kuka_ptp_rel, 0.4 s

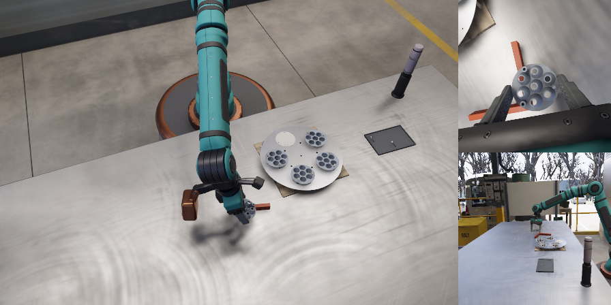R joints -4 17 96 20 69 79, 791 118 51, -3 32 -95, 99 11 0, 74. Base. Camera 1384 88 1046, -63 -1 -78, -2 100 0

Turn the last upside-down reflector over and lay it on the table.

PTP_REL {A1 -3.32, A2 2.07, A3 -4.54, A4 -16.66, A5 0.80, A6 9.58}
GRIP(71.9)
